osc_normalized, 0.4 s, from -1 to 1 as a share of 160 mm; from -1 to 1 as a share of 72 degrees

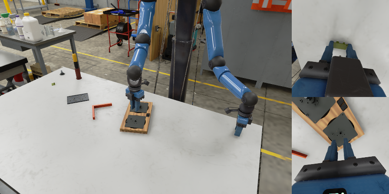R 647 14 127, 0 -1 -100, 12 99 -1, 21. L 420 563 15, 0 -1 -100, 100 6 0, 40. Base. Camera 1395 500 791, -73 -41 -55, -49 87 1

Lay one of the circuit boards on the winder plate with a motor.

[0.000, 0.000, 0.000, 0.000, 0.000, 0.000, 0.55, 0.001, 0.001, -0.005, 0.000, 0.000, 0.000, 0.27, 0.000, 0.000, 0.000]
